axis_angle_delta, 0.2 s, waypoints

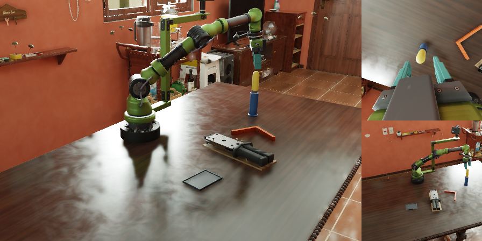R 285 502 255, 9 14 -99, 52 -85 -7, 60. Camera 1021 -1156 658, -54 76 -36, 82 58 1

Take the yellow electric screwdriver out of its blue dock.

position: -0.4 0.9 -0.4; rotation: 0.01 0.86 -0.51 0.6
